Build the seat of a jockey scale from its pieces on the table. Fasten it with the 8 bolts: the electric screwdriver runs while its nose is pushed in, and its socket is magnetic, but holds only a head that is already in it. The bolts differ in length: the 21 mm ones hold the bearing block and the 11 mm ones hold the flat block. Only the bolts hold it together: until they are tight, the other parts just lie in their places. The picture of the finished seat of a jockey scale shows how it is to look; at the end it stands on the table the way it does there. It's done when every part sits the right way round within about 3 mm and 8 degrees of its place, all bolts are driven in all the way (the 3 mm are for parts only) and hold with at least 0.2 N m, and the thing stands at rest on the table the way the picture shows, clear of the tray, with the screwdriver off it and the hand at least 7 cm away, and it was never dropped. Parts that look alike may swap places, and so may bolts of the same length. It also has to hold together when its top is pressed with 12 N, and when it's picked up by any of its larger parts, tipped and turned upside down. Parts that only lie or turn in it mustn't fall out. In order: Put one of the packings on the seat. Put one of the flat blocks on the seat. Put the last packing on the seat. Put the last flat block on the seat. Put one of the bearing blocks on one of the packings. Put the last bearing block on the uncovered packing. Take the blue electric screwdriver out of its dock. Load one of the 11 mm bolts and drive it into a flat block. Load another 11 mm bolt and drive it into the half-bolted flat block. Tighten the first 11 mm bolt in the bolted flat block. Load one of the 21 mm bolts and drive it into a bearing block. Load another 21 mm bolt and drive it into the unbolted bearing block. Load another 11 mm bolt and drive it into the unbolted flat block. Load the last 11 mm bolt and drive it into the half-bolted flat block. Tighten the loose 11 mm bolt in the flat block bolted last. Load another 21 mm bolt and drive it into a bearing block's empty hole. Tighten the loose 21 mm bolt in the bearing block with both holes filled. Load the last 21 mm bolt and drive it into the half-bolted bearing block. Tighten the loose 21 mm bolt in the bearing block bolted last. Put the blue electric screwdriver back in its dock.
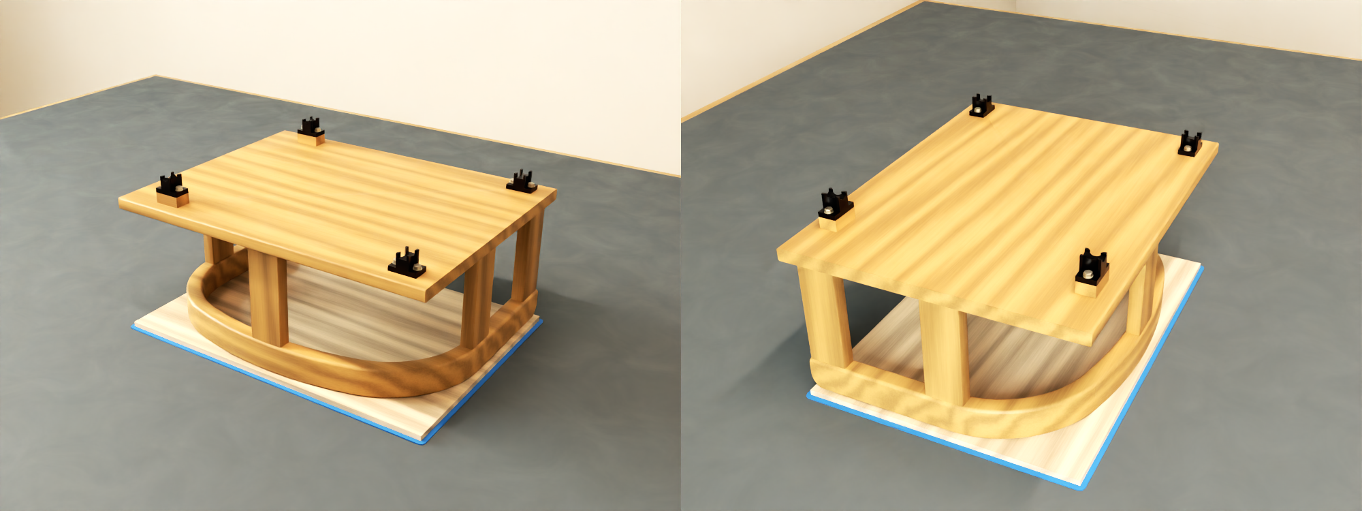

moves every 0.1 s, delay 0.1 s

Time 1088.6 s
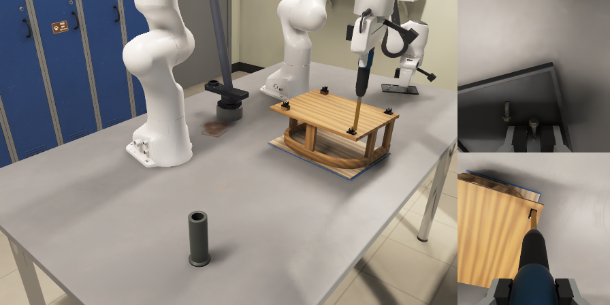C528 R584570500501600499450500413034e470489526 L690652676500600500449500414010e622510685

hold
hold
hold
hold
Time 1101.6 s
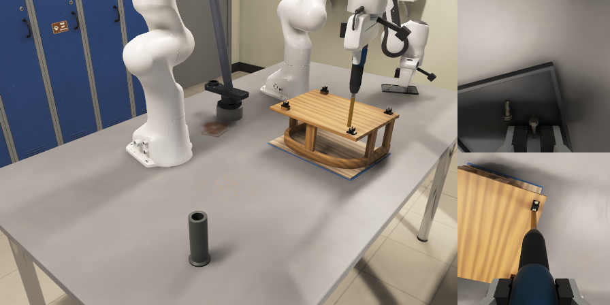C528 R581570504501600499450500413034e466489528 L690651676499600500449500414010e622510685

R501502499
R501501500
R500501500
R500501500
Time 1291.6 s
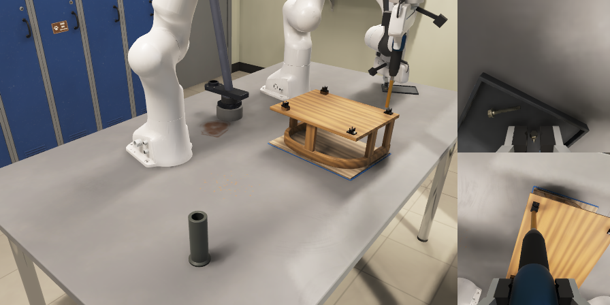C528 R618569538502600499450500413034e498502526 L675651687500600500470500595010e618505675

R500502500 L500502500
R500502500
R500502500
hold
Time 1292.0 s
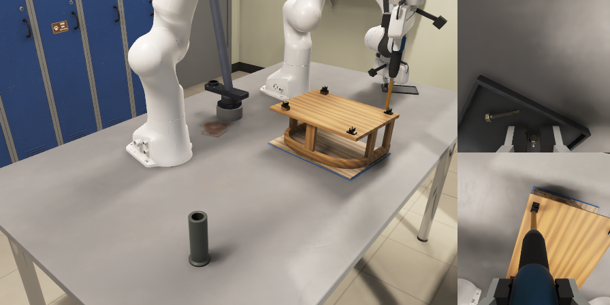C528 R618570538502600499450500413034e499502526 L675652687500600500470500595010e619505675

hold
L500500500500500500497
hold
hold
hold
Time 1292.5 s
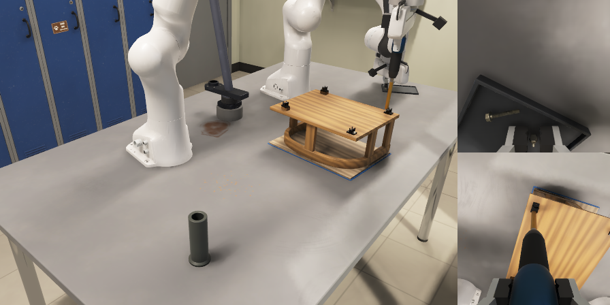C528 R618571538502600499450500413034e499502526 L675652687500600500470500595006e619505675

L500500500500500500497
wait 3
L500500499
L501500497
L501500495
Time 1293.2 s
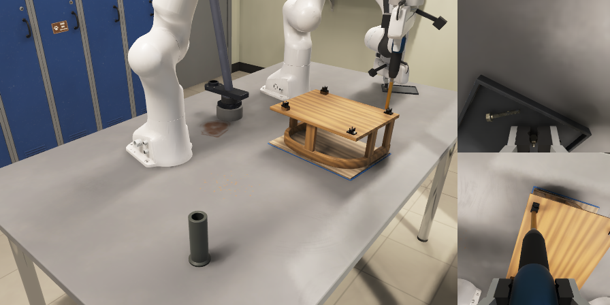C528 R618570538502600499450500413034e499502526 L675652687500600500470500595006e619505675

L502499493
L502499493500500500504
L502499494
L501500497
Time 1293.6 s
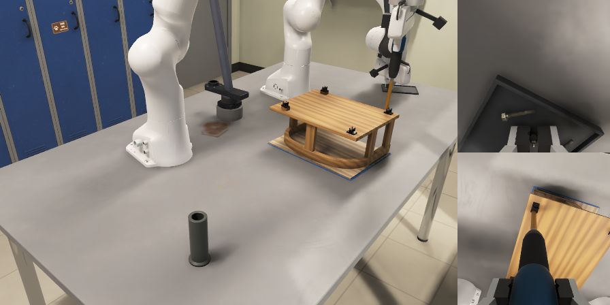C528 R618570538502600499450500413034e499502526 L676651684500600500470500595006e619505674

L501500499
hold
L501500500
L502500500
L504499501
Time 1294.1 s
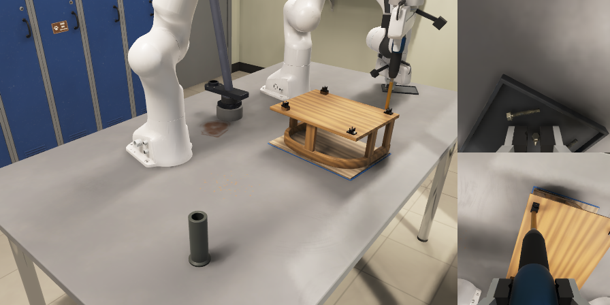C528 R618571538502600499450500413034e499502526 L677651684500600500470500595010e619505673

L507498502
L509498503
L509498503
L506498503
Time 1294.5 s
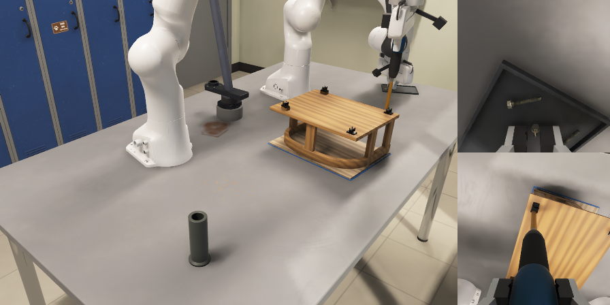C528 R618570538502600499450500413034e499502526 L679651684500600500470500595010e620506673

L504498502
L502499501
L501500500
hold
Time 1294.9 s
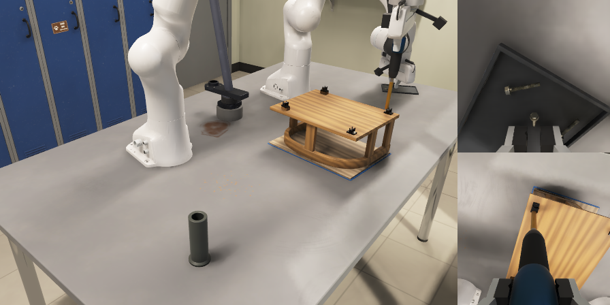C528 R618570538502600499450500413034e499502526 L681650685500600500470500595010e620506673

hold
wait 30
L500501500500501500500
L500502501
R500500500 L500503501500501500500
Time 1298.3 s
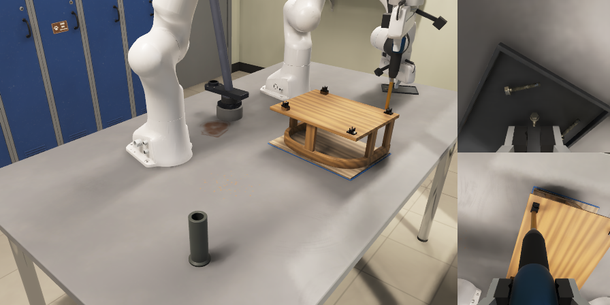C528 R618571538502600499450500413034e499502526 L681651685500600500471500596010e620506673

R500501500 L501503501
R500502500 L501503500
L500502500
R500501500
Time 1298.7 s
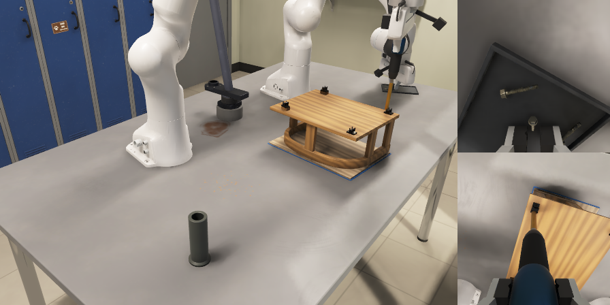C528 R618571538502600499450500413034e499502526 L681652685500600500471500596010e621507674

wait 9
R500501500
R500502500
R500503500 L500500500
R500504500
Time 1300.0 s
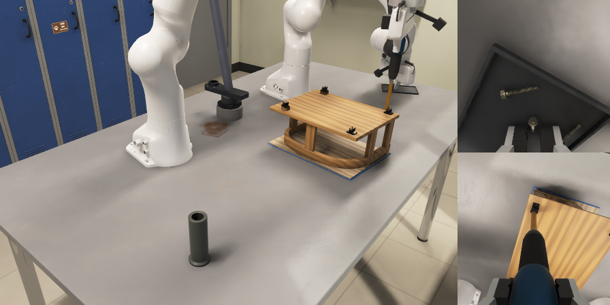C528 R618571538502600498450500413034e499502526 L681652685500600500471500596010e621507674

R500504500
R500504500
hold
hold
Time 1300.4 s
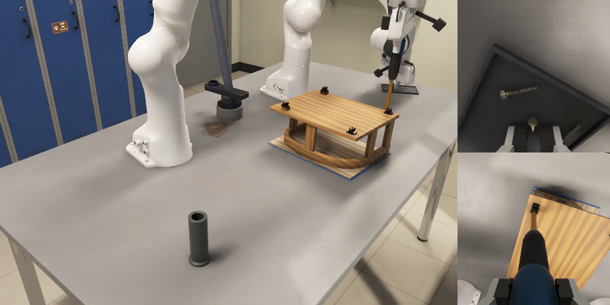C528 R618572538502600498450500413034e499503526 L681652685500600500471500596010e621507674

hold
R500504500
hold
hold
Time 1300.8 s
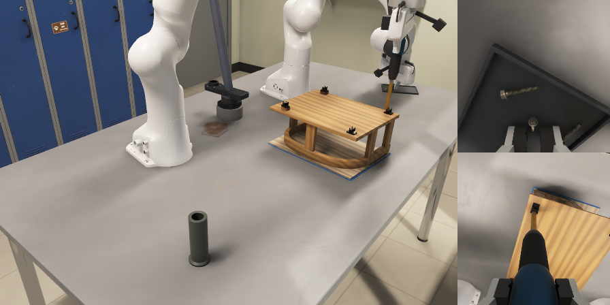C528 R618572538502600498450500413034e499503526 L681652685500600500471500596010e621507674

hold
hold
hold
hold
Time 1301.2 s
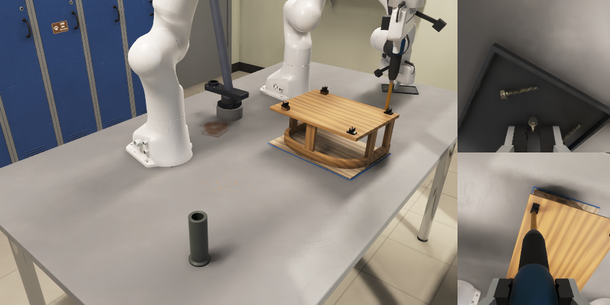C528 R618572538502600498450500413034e499503526 L681652685500600500471500596010e621507674

R500504500
hold
hold
hold
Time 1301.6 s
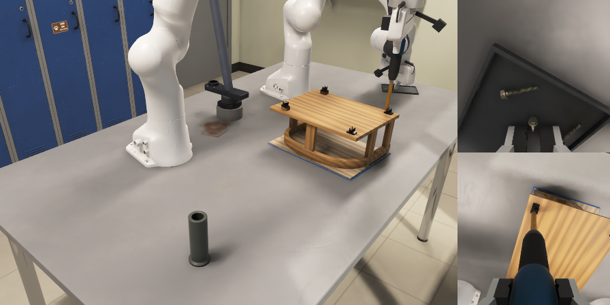C528 R618572538502600498450500413034e499503526 L681652685500600500471500596010e621507674

hold
hold
hold
hold
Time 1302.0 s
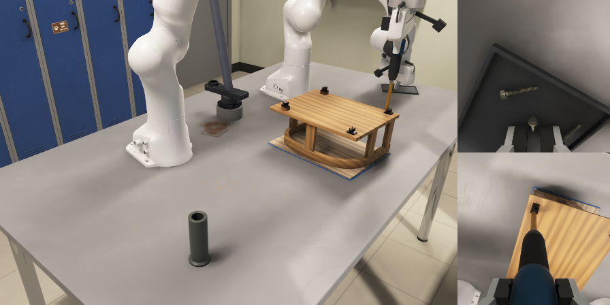C528 R618572538502600498450499413034e499503526 L681652685500600500471500596010e621507674

hold
hold
hold
hold
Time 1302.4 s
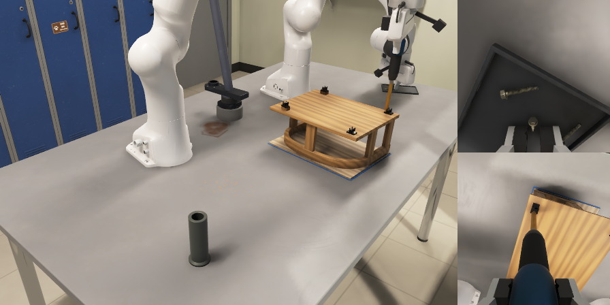C528 R618572538502600498450499413034e499503526 L681652685500600500471500596010e621507674

hold
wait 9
R500502500
R500499500
R500496500
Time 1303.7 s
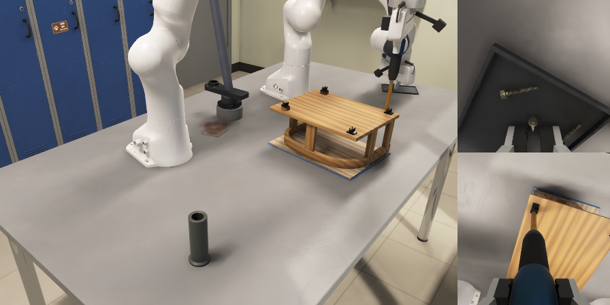C528 R618572538502600498450500413034e499503526 L681652685500600500471500596010e621507674

R500495500
R500493500
hold
hold
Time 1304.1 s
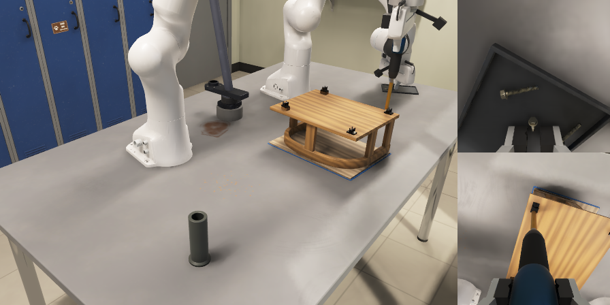C528 R618570538502600499450500413034e499502526 L681652685500600500471500596010e621507674

hold
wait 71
R500498500 L500499500
R499496501
R499492503
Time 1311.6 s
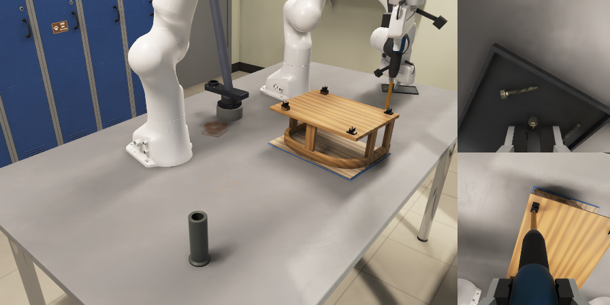C528 R618570538502600499450500413034e499502526 L681652685500600500471500596010e621507674

R499487507
R499483515
R499480522
R499480527
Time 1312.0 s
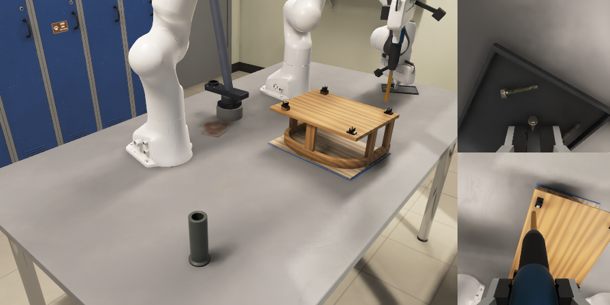C528 R618564543502600499450500413034e498502527 L681651685500600500471500596010e621507674

R499482525
R499487519
R500493511
R500497504
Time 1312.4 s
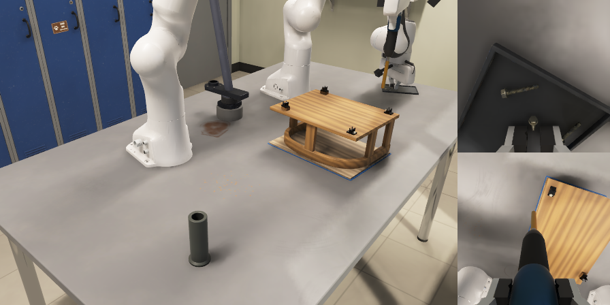C528 R617558552502600498450500413034e498502530 L681651685500600500471500596010e621507674

hold
hold
hold
R500499500
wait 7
L500500500500500500490
hold
hold
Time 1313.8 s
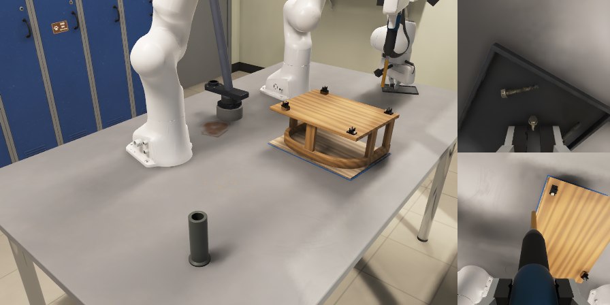C528 R617558552502600499450500413034e498502530 L681651685500600500471500596010e621507674

hold
hold
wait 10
L500497500
L499493499
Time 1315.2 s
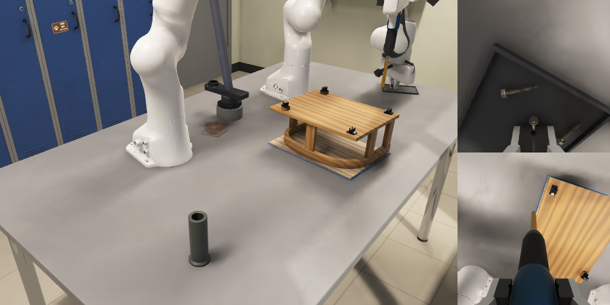C528 R617558552502600499450500413034e498502530 L681651685500600500471500596002e621507674

L498488495499500501500
L495485490498500503500
L491484480497499505500
L487484471495498508500
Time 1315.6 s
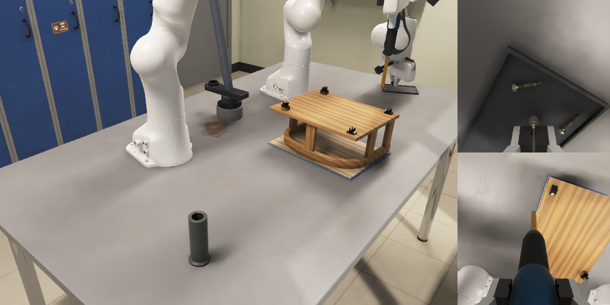C528 R617558552502600499450500413034e498502530 L680647683499600499471501596002e617504673

L482486462494498510500
L480488458493497511500
L479489454493497512500
L478489454493497512500
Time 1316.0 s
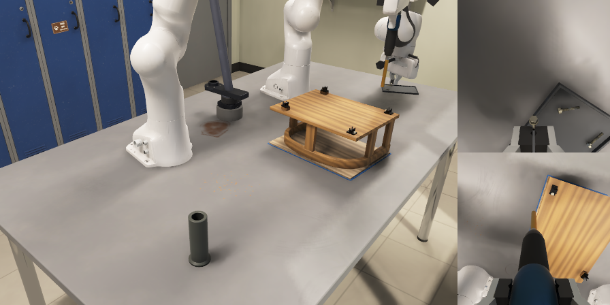C528 R617558552502600499450500413034e498502530 L673641669487599491467504594002e610499669

L478489454492498512500
L478489454492498513500
L478489453493498513500
L479488453493497513500
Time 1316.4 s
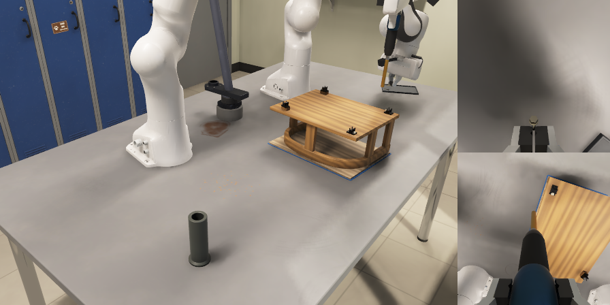C528 R617558552502600499450500413034e498502530 L664637650471594481462507592002e606496665

L479488454493497512500
L479489454493497512500
L479489454493498513500e502501496
L479489455493498513500
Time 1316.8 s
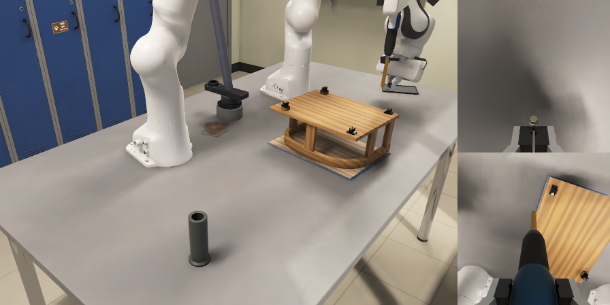C528 R617558552502600499450500413034e498502530 L655632630456585471457508590002e604496662

L479489455493498513500
L479489455493497513500
L479489455493497513500
L479489454493498513500
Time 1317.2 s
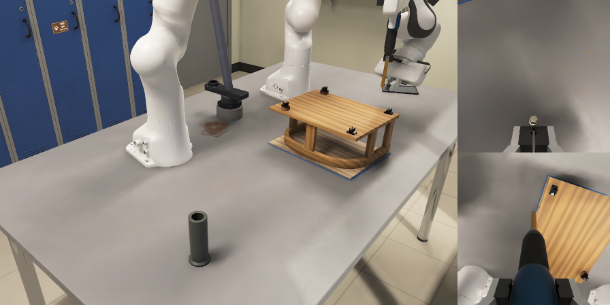C528 R617558552502600499450500413034e498502530 L645627611443573463453508588002e605496659

L479490454493498513500
L479490454493498513500
L479489454494498513500
L479488454494498513500
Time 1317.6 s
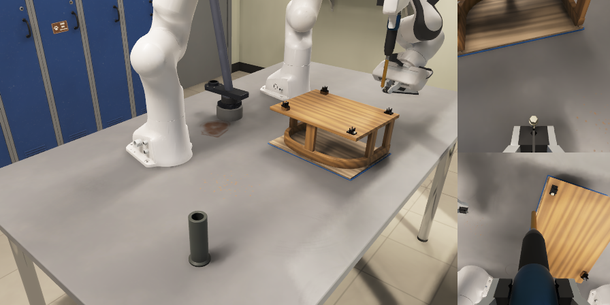C528 R617558552502600499450500413034e498502530 L636623592432558455449506586002e609499656

L479488455494498513500
L479489455494498513500e516512493
L479489454494498513500
L480489455494498513500
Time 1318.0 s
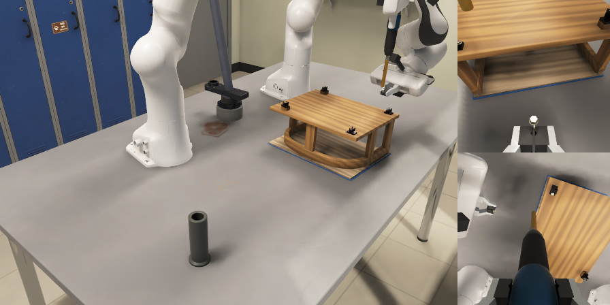C528 R617558552502600499450500413034e498502530 L627618573424541450447503584002e613502652

L482489459494499512500
L485490465495499510500
L489493474497499508500
L493496484498499505500
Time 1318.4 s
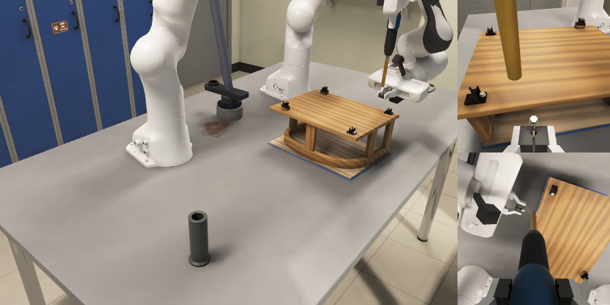C528 R617558552502600499450500413034e498502530 L619613556419524447445500584002e619508648

L498499493
hold
hold
hold
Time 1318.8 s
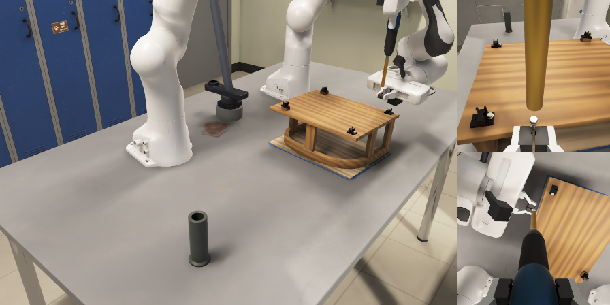C528 R617558552502600499450500413034e498502530 L617612552418519446445499583002e621510646

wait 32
R500500500
R501502500
R501505500
R501506499
R500506500
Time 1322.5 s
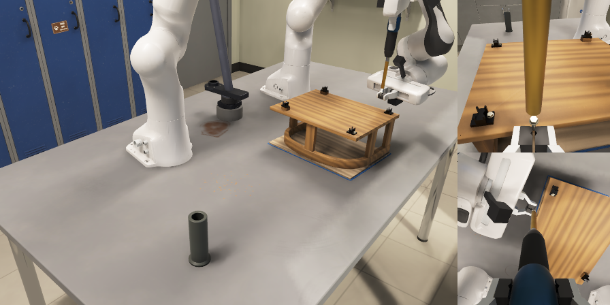C528 R618560552502600499450500413034e499502530 L617612552418520446445499583002e621510646

R500504500
R500503500
hold
R500501500
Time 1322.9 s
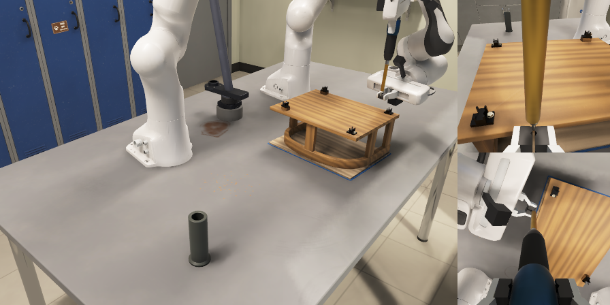C528 R618561552502600499450500413034e499502530 L617612552418520446445499583002e621510646

R500501500
R500502500
R499501501
R498501501
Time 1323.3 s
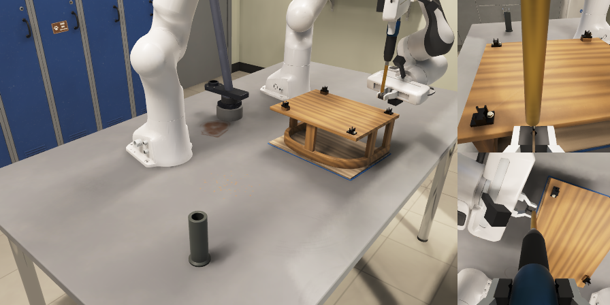C528 R618562552502600499450500413034e499502530 L617612552418520446445499583002e621510646

R499501499
R500501498
R499500499
R498500501
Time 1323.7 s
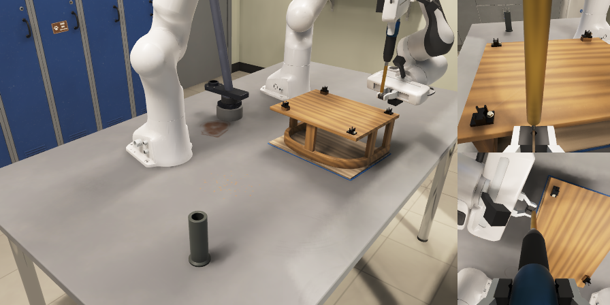C528 R617562552502600499450500413034e499502530 L617612552418520446445499583002e621510646

R500500500
R502501500
R502501500
R500501502 L500499500
